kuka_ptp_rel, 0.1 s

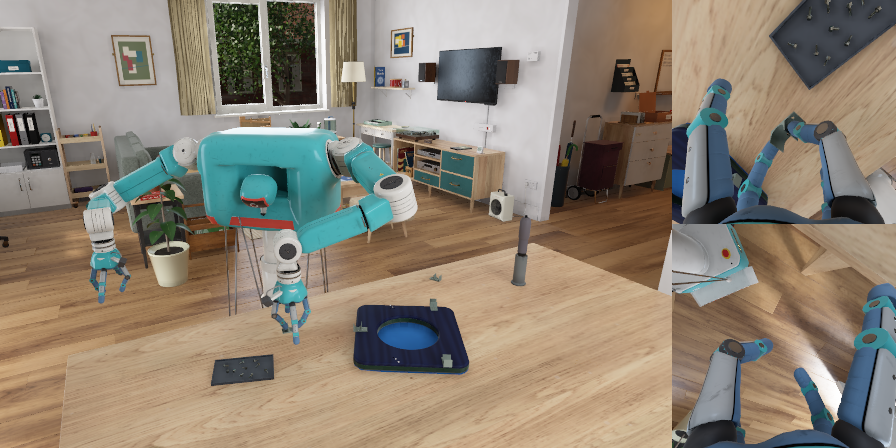R joints 25 60 -31 112 64 -95 106, 386 -366 100, 0 0 -100, 42 -91 0, 37, tips 0 -25 123, 96 0 109, 0 26 123, -94 0 111. L joints 69 52 -84 103 -102 72 6, 432 216 91, -1 0 -100, 48 -87 0, 18, tips 0 15 123, 75 0 122, 0 -16 123, -75 0 122. Torso joints 481. Base. Camera 1389 609 703, -91 -26 -32, -27 96 -2

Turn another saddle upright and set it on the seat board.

R: GRIP(37.5)
L: PTP_REL {A1 -0.54, A2 2.77, A3 -0.33, A4 -0.16, A5 0.75, A6 -1.18, A7 -11.10}
L: GRIP(3.0)
